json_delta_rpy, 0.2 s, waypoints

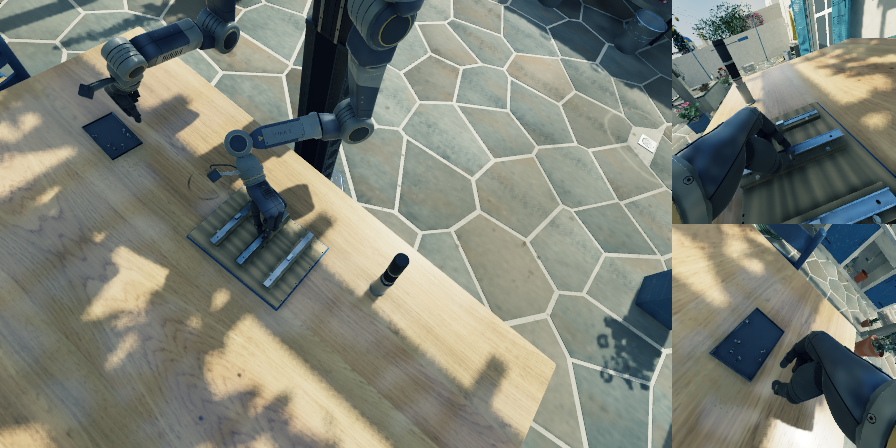R 414 -279 81, -1 19 -98, 3 -98 -19, 11, tips 15 28 125, 15 65 125, 6 43 74, -10 40 66, -21 39 60. L 410 221 48, 36 26 -90, 6 -97 -25, 0, tips 16 -36 125, 16 -55 126, 7 -44 66, -10 -42 59, -21 -40 53. Base. Camera 661 493 907, -42 -15 -89, -63 76 17

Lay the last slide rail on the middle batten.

{"right": {"position": {"x": 0.0, "y": 0.1, "z": 0.1}, "thumb": {"thumb_x": 0.0, "thumb_y": -0.2, "thumb_z": 0.0}, "index": {"index_x": -0.1, "index_y": -0.4, "index_z": 0.0}, "middle": {"middle_x": -0.1, "middle_y": 0.1, "middle_z": 0.3}, "ring": {"ring_x": 0.0, "ring_y": 0.0, "ring_z": 0.1}, "little": {"little_x": 0.0, "little_y": 0.0, "little_z": 0.1}}, "left": {"position": {"x": 0.4, "y": -0.1, "z": -0.7}, "rotation": {"roll": 0.1, "pitch": 0.0, "yaw": 0.0}, "thumb": {"thumb_x": 0.7, "thumb_y": -6.9, "thumb_z": -2.0}, "index": {"index_x": 1.0, "index_y": 6.1, "index_z": -1.9}, "middle": {"middle_x": 0.0, "middle_y": 0.0, "middle_z": -0.1}, "ring": {"ring_x": -0.8, "ring_y": -0.1, "ring_z": 0.5}, "little": {"little_x": 0.2, "little_y": 0.0, "little_z": -0.1}}}
